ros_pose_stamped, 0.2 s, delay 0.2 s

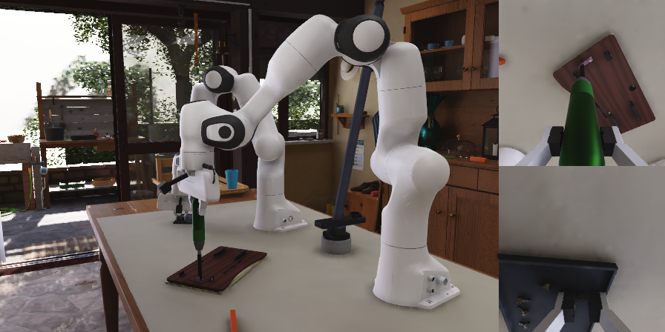R 369 -603 18, 5 -8 -100, 93 -37 8, 12. L 512 75 219, 1 1 -100, 9 -100 -1, 33. Camera 863 1145 487, -42 -90 -14, -90 43 -1
right_pose: {position: {x: 0.3690, y: -0.6027, z: 0.0185}, orientation: {x: 0.826, y: 0.561, z: -0.002, w: 0.049}}
right_gripper: {position: 0.0120}
left_pose: {position: {x: 0.5120, y: 0.0755, z: 0.2187}, orientation: {x: -0.999, y: -0.043, z: -0.007, w: 0.005}}
left_gripper: {position: 0.0328}

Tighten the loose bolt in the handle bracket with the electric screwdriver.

right_pose: {position: {x: 0.3691, y: -0.6027, z: 0.0185}, orientation: {x: 0.826, y: 0.561, z: -0.002, w: 0.049}}
right_gripper: {position: 0.0050}
left_pose: {position: {x: 0.5120, y: 0.0753, z: 0.2197}, orientation: {x: -0.999, y: -0.043, z: -0.007, w: 0.006}}
left_gripper: {position: 0.0000}
